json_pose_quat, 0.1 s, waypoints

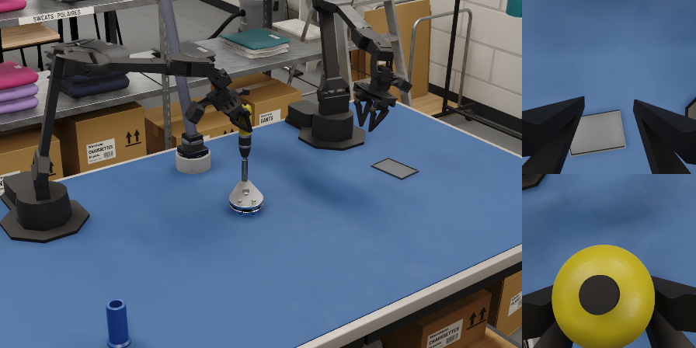R 206 43 188, 14 49 -86, 96 -27 0, 34. L 306 382 148, 0 -18 -98, -99 11 -2, 40. Camera 1790 -1032 1016, -73 52 -45, 58 82 1
{"right": {"position": [0.206, 0.043, 0.188], "rotation": [0.157, -0.768, -0.584, -0.210], "gripper": 0.034}, "left": {"position": [0.306, 0.382, 0.148], "rotation": [0.061, 0.663, -0.743, 0.068], "gripper": 0.040}}

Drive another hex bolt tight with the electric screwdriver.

{"right": {"position": [0.206, 0.043, 0.189], "rotation": [0.156, -0.774, -0.578, -0.208], "gripper": 0.029}, "left": {"position": [0.306, 0.382, 0.147], "rotation": [0.059, 0.661, -0.746, 0.061]}}
